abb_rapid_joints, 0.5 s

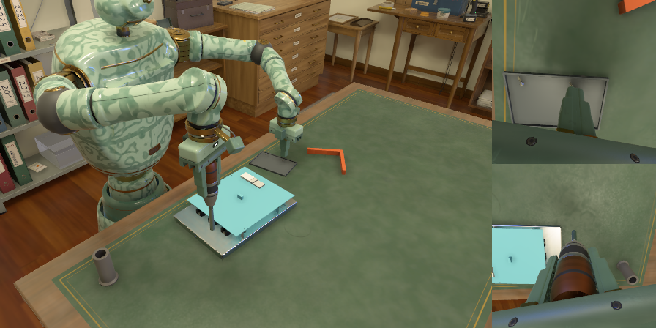R joints 121 36 -98 65 -121 124 -14, 616 -291 288, 1 0 -100, 0 -100 0, 38. L joints 92 46 -96 93 -125 93 100, 538 254 40, -1 0 -100, 98 -19 -1, 0. Torso joints 241. Base. Camera 1011 -790 775, -43 70 -57, 86 52 -1
T_ROB_R: MoveAbsJ [120.9,36.0,-97.6,64.6,-120.9,123.5,-14.3], vmax, fine, tool0;
T_ROB_R: g_MoveTo 37.7;
T_ROB_L: MoveAbsJ [92.4,45.5,-96.2,92.7,-124.9,92.5,99.7], vmax, fine, tool0;
T_ROB_L: g_MoveTo 0.0;
Set_torso [241.2];
Set_base [0.0,0.0,0.0];

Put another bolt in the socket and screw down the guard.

T_ROB_R: MoveAbsJ [121.1,35.9,-97.6,64.7,-121.0,123.7,-14.3], vmax, fine, tool0;
T_ROB_R: g_MoveTo 27.7;
T_ROB_L: MoveAbsJ [91.6,45.3,-96.3,92.3,-125.2,91.6,99.7], vmax, fine, tool0;
